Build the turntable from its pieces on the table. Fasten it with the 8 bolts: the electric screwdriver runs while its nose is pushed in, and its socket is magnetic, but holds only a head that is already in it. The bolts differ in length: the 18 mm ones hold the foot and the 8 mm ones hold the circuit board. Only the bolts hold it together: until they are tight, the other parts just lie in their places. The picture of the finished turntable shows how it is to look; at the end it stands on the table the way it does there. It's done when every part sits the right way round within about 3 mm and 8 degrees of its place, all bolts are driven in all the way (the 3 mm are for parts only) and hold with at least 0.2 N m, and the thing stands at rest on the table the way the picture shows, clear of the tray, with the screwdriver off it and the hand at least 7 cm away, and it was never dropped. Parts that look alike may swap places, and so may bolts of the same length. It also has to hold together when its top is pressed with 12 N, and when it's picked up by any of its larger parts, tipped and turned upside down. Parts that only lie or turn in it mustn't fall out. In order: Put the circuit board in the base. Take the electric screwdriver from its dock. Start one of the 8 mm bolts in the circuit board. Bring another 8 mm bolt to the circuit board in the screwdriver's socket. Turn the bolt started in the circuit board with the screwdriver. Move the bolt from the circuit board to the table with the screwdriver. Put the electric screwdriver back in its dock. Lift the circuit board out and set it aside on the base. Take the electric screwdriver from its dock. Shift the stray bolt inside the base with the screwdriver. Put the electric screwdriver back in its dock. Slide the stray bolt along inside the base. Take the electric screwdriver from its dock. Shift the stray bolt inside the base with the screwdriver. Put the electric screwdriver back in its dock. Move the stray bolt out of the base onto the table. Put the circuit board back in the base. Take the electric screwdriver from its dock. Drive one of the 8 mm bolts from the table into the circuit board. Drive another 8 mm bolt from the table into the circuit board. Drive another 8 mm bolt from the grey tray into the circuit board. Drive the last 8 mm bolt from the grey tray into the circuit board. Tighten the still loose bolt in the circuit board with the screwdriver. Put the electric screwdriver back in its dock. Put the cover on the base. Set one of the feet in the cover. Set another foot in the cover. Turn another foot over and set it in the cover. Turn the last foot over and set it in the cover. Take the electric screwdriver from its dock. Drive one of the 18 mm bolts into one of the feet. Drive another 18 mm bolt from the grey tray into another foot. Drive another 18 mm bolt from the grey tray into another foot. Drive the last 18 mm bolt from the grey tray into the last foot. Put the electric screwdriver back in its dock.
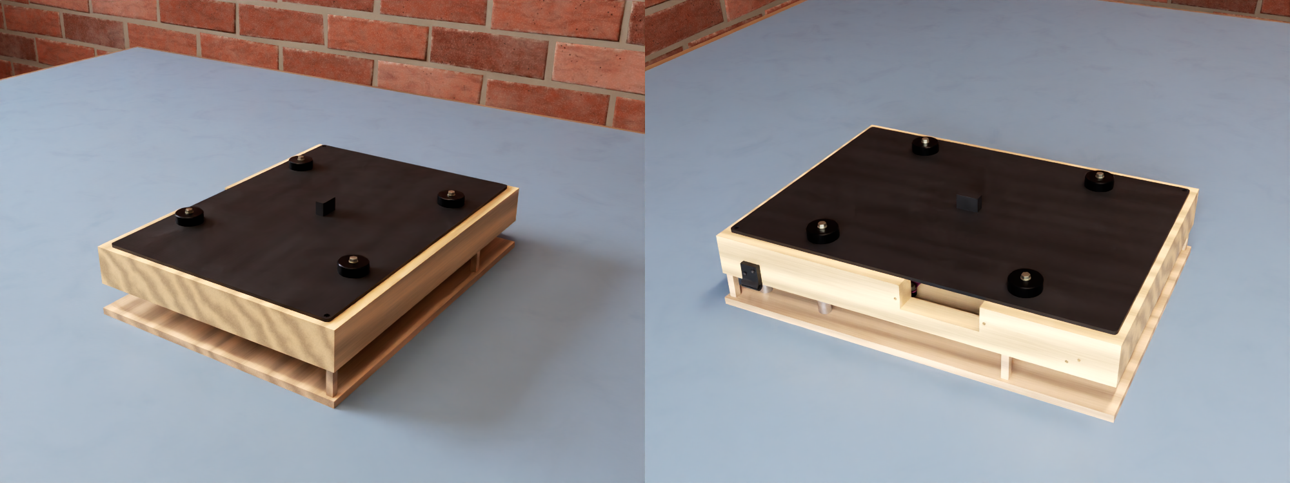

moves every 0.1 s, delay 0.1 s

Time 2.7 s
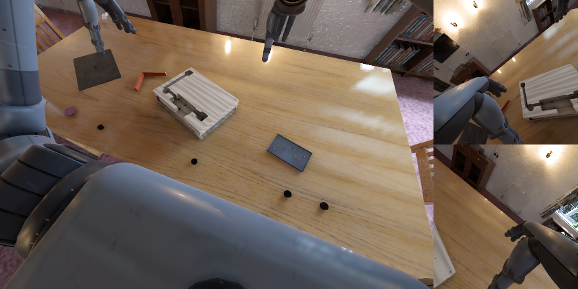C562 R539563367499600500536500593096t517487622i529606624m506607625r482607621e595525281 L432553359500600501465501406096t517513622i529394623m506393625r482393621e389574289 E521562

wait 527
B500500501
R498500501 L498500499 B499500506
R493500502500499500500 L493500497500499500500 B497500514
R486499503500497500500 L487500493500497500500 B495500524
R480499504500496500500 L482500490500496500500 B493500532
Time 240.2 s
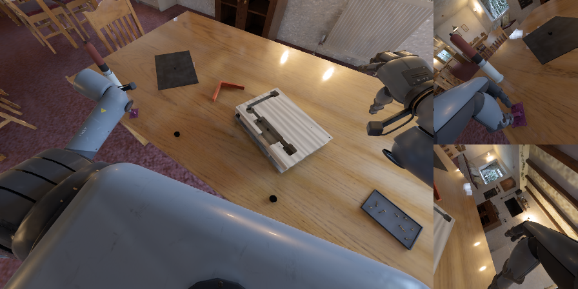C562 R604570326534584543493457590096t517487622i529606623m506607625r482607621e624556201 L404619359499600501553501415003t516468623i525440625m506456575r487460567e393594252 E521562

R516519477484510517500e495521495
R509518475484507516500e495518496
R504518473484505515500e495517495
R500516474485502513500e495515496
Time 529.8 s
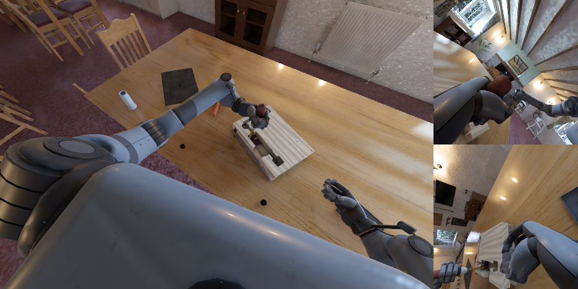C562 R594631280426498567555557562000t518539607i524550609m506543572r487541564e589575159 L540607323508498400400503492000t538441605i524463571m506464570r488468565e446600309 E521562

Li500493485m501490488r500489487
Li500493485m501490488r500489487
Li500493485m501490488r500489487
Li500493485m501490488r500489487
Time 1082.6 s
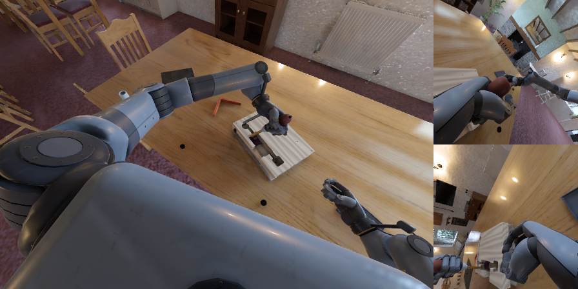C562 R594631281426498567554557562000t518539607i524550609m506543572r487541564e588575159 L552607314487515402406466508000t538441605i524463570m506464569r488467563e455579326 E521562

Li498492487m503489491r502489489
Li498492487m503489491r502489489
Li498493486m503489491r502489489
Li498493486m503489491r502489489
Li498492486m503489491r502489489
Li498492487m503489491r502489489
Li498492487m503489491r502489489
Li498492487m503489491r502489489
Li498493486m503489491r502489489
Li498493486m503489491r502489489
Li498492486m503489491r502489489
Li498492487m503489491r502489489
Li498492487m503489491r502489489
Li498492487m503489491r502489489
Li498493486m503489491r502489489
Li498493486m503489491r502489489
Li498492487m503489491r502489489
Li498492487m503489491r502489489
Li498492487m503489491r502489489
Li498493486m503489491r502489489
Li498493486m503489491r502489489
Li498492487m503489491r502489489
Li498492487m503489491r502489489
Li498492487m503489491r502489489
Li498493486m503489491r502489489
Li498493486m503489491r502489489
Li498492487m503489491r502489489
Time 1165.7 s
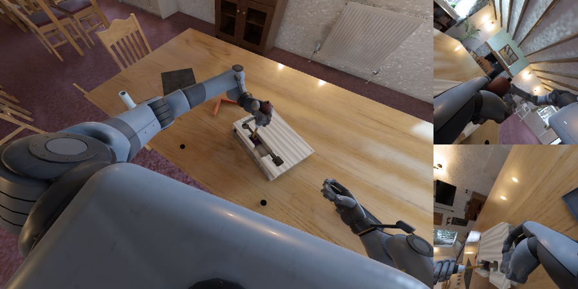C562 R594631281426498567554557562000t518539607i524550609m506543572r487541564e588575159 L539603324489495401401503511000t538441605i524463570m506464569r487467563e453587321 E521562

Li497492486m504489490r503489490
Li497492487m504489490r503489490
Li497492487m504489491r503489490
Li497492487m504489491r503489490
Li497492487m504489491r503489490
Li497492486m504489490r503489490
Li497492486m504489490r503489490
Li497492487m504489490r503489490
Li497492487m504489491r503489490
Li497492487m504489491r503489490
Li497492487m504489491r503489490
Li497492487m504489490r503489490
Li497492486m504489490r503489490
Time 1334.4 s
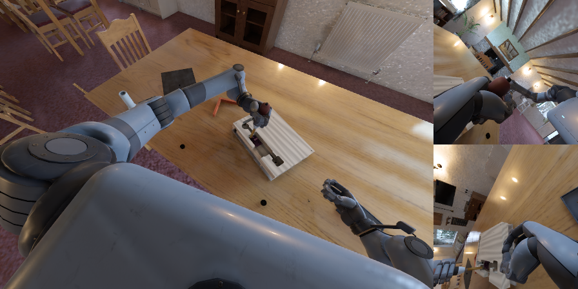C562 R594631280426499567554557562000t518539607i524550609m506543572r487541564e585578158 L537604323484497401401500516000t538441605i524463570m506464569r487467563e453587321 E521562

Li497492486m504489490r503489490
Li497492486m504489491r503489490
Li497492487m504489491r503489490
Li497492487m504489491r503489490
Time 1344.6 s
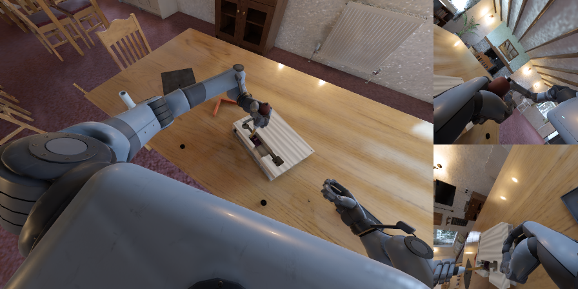C562 R594631280426499567554557562000t518539607i524550609m506543572r487541564e585578158 L537604323484497401401500516000t538441605i524463570m506464569r487467563e453587321 E521562

Li497492487m504489490r503489490
Li497492487m504489490r503489490
L500499500501499499500i497492487m504489490r503489490
L501499500501496499500i497492487m504489490r503489490
L501500500500493499500i497492487m504489490r503489490
L501500499500489499500i497492487m504489490r503489490
L501499499500485498500i497492487m504489491r503489490e472507493
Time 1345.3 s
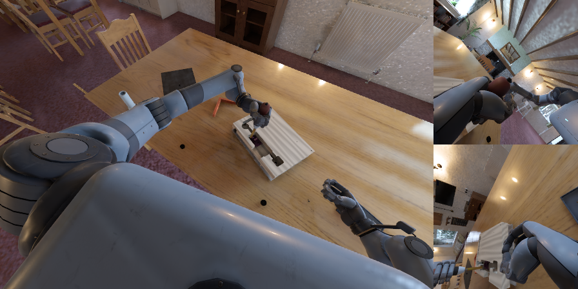C562 R594631280426499567554557562000t518539607i524550609m506543572r487541564e584578158 L538604323492497400400501508000t538441605i524463570m506464569r487467563e448589319 E521562

L502499500500482498500i497492487m504489491r503489491
L503499500500482498500i497492487m504489490r503489491e472515484
L505499500500482499500i497492486m504489490r503489490
L506498500500481500500i497492486m504489490r503489490
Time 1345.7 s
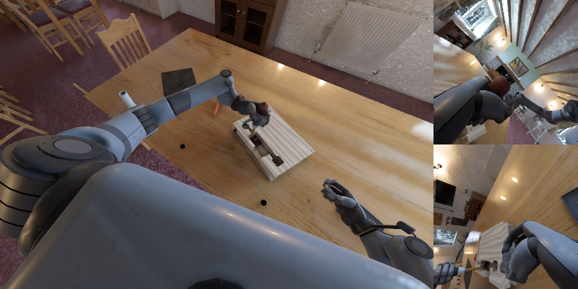C562 R594631280426499567554557562000t518539607i524550609m506543572r487541564e585578158 L540603323518496402402504482000t538441605i524463570m506464569r487467563e436594314 E521562

L507498500500481500500i497492487m504489490r503489490
L507499500500481500500i497492487m504489490r503489490
L507499501501481500500i497492487m504489490r503489490
L507499502501482500500i497492487m504489490r503489490
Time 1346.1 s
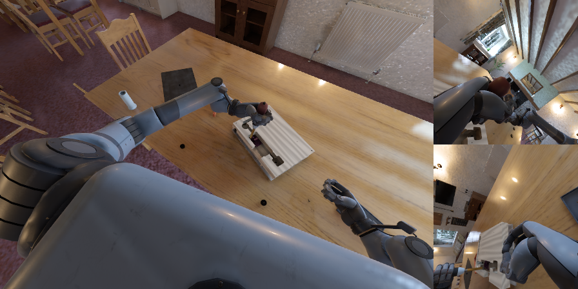C562 R594631280426499567554557562000t518539607i524550609m506543572r487541564e585578158 L544603324545496411411504455000t538441605i524463570m506464569r487467563e426597307 E521562

L506499502500482500500i497492487m504489490r503489490
L506499502500482500500i497492487m504489490r503489490
L506500503501482500500i497492487m504489491r503489490
L505499502501484500500i497492487m504489491r503489490
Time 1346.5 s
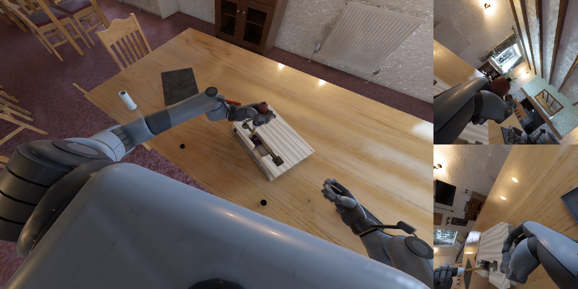C562 R594631280426499567554557562000t518539607i524550609m506543572r487541564e585578158 L548603326567496426426504432000t538441605i524463570m506464569r487467563e420599301 E521562

L503499501500489500500i497492487m504489491r503489490
L501500501500493500500i497492486m504489490r503489490
Li497492486m504489490r503489490
Li497492487m504489490r503489490
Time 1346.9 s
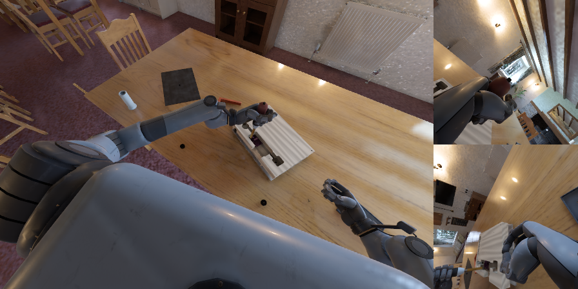C562 R594631280426499567554557562000t518539607i524550609m506543572r487541564e585578158 L549603327578496437437505422000t538441605i524463570m506464569r487467563e418599299 E521562

L500499499500500501500i497492487m504489490r503489490
Li497492487m504489490r503489490
Li497492487m504489490r503489490
L500500500i497492487m504489491r503489490
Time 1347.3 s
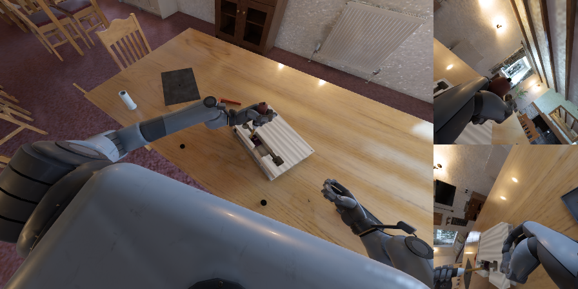C562 R594631280426499567554557562000t518539607i524550609m506543572r487541564e585578158 L549603327578496437437504422000t538441605i524463570m506464569r487467563e417599299 E521562

Li497492487m504489491r503489490
Li497492486m504489491r503489490
Li497492486m504489490r503489490
Li497492487m504489490r503489490
Li497492487m504489490r503489490
Li497492487m504489490r503489490
Li497492487m504489490r503489490
Li497492487m504489490r503489490
Li497492487m504489491r503489490
Li497492487m504489491r503489490
Li497492486m504489491r503489490
Li497492486m504489490r503489490
Li497492487m504489490r503489490
Li497492487m504489490r503489490
Li497492487m504489490r503489491
Li497492487m504489490r503489491
Li497492487m504489490r503489490
Li497492486m504489490r503489490
Li497492486m504489490r503489490
Li497492487m504489491r503489490
Li497492487m504489491r503489490
Li497492487m504489491r503489490
Li497492486m504489490r503489490
Li497492486m504489490r503489490
Li497492487m504489490r503489490
Li497492487m504489490r503489490
Li497492487m504489490r503489490
Li497492487m504489490r503489490
Li497492487m504489491r503489490
Li497492487m504489491r503489490
Li497492487m504489491r503489490
Li497492486m504489490r503489490
Li497492486m504489490r503489490
Li497492487m504489490r503489490
Li497492487m504489490r503489490
Li497492487m504489490r503489490
Li497492487m504489490r503489490
Li497492487m504489491r503489490
Li497492487m504489491r503489490
Li497492487m504489490r503489490
Li497492486m504489490r503489490
Li497492486m504489490r503489490
Li497492487m504489490r503489491
Li497492487m504489490r503489491
Li497492487m504489491r503489490
Li497492487m504489490r503489490
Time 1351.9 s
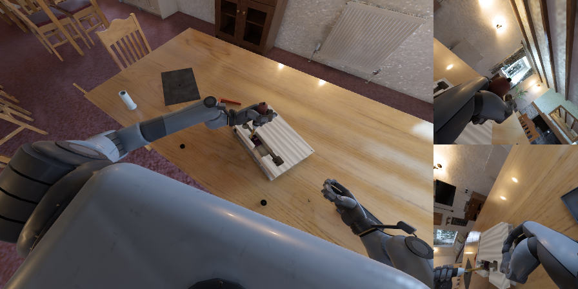C562 R594631280426499567554557562000t518539607i524550609m506543572r487541564e585578158 L549603327578496437437504422000t538441605i524463570m506464569r487467563e417599299 E521562

Li497492486m504489490r503489490
Li497492486m504489490r503489490
Li497492487m504489490r503489490
Li497492487m504489491r503489490
Li497492487m504489491r503489490
Li497492487m504489491r503489490
Li497492486m504489490r503489490
Li497492486m504489490r503489490
Li497492487m504489490r503489490
Li497492487m504489490r503489490
Li497492487m504489490r503489490
Li497492487m504489490r503489490
Li497492487m504489491r503489490
Li497492487m504489491r503489490
Li497492487m504489490r503489490
Li497492486m504489490r503489490
Li497492486m504489490r503489490
Li497492487m504489490r503489490
Li497492487m504489490r503489490
Li497492487m504489491r503489490
Li497492487m504489491r503489490
Li497492487m504489491r503489490
Li497492487m504489490r503489490
Li497492486m504489490r503489490
Li497492486m504489490r503489490
Li497492487m504489490r503489491
Li497492487m504489490r503489491
Li497492487m504489490r503489490
L500499501501498501500i497492487m504489490r503489490
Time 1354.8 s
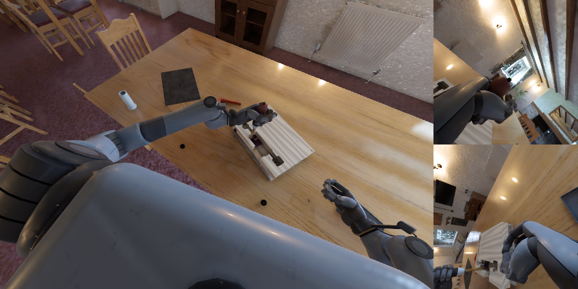C562 R594631280426499567554557562000t518539607i524550609m506543572r487541564e585578158 L549603327578496437437504422000t538441605i524463570m506464569r487467563e417599299 E521562

L501499502501495501500i497492487m504489490r503489490
L503500502501491500500i497492487m504489490r503489490
L504500503500487500500i497492487m504489491r503489490
L504500505500484501500i497492487m504489491r503489490
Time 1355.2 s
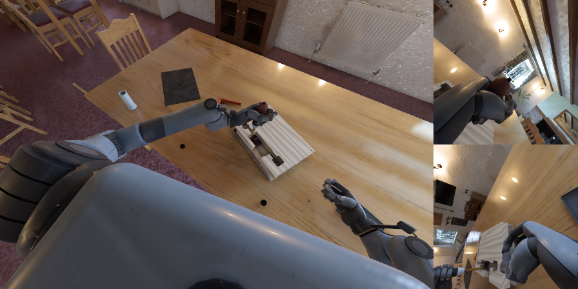C562 R594631280426499567554557562000t518539607i524550609m506543572r487541564e585578158 L550603328584496446446504416000t538441605i524463570m506464569r487467563e416598299 E521562

L504499505500483501500i497492487m504489491r503489490
L503498505501482500500i497492486m504489490r503489490e499490510
L503499505501481500500i497492486m504489490r503489490
L502500505500482501500i497492487m504489490r503489490
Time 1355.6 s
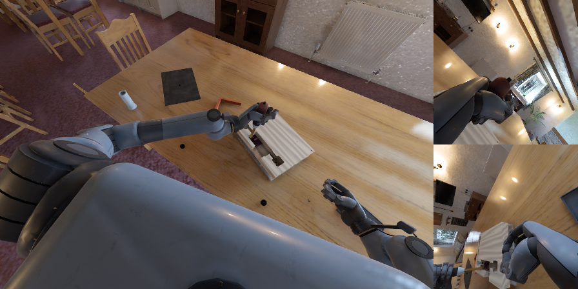C562 R594631280426499567554557562000t518539607i524550609m506543572r487541564e585578158 L552603331595496470470504405000t538441605i524463570m506464569r487467563e415595302 E521562

L502499505500482501500i497492487m504489490r503489490
L502500506500482500500i497492487m504489490r503489490
L502499506501482500500i497492487m504489490r503489490
L502499506501482501500i497492487m504489491r503489490
